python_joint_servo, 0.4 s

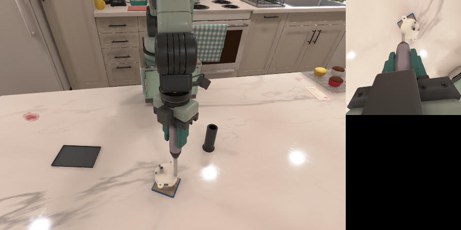R joints 5 36 -1 99 3 45 43, 502 -69 229, 1 3 -100, -77 -64 -2, 32. Camera 847 -150 596, -76 16 -63, 19 98 2
arm.servo_j([0.082, 0.629, -0.011, 1.723, 0.050, 0.782, 0.752])
arm.gripper.move(0.032)

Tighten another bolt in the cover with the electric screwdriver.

arm.servo_j([0.422, 0.669, 0.172, 1.721, 0.270, 0.806, 0.400])
arm.gripper.move(0.016)
